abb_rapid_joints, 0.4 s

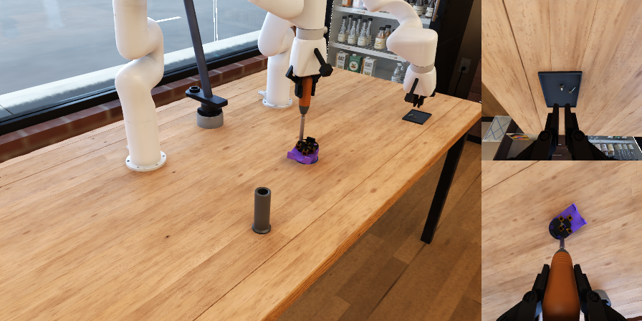R joints 31 4 18 112 -1 63 72, 383 43 228, 1 1 -100, -38 -93 -1, 34. L joints -10 21 -10 118 -28 38 -85, 545 560 83, -1 36 -93, -100 -5 -1, 8. Camera 1011 -902 645, -59 62 -51, 73 69 0
T_ROB_R: MoveAbsJ [31.1,4.3,18.4,112.3,-1.2,63.1,72.2], vmax, fine, tool0;
T_ROB_R: g_MoveTo 34.5;
T_ROB_L: MoveAbsJ [-10.4,21.2,-9.7,118.1,-27.8,38.1,-84.6], vmax, fine, tool0;
T_ROB_L: g_MoveTo 8.0;

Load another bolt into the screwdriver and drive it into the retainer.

T_ROB_R: MoveAbsJ [31.3,4.3,18.5,112.6,-1.2,62.8,72.4], vmax, fine, tool0;
T_ROB_R: g_MoveTo 0.3;
T_ROB_L: g_MoveTo 9.0;
